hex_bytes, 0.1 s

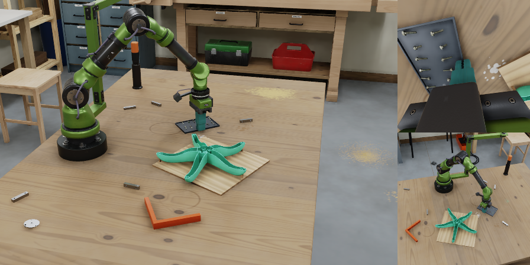R 3 793 1689, 1 100 1, 43 1 -90, 3. Camera 809, 0 44 90, 100 1 0

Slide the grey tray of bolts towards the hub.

800800800800800800CF3
